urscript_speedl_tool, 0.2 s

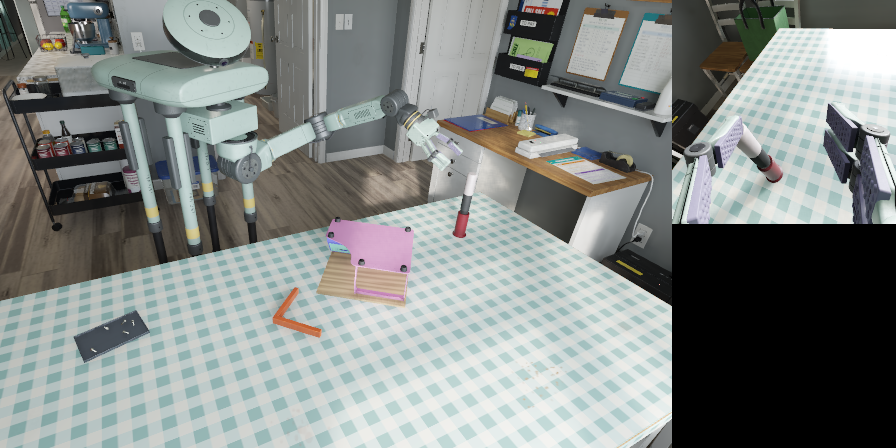R 368 474 1193, 70 53 -48, -65 19 -74, 76. Base. Camera 777, 2 52 85, 100 -3 0

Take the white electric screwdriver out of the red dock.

speedl(in_tool([-0.115, -0.169, 0.021, 0.13, 0.62, -0.32]), a=5)
rq_move(94)
set_base([0.000, 0.000, 0.00])
